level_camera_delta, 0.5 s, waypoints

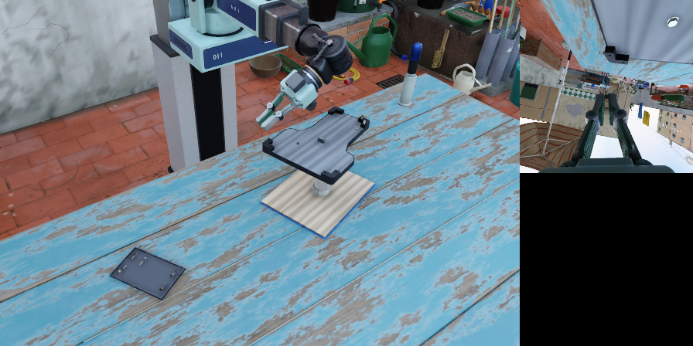R 14 607 903, -73 53 -44, 62 23 -75, 6. Base. Camera 878, 0 65 76, 100 0 0

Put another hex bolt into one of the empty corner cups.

R649512632448475525499
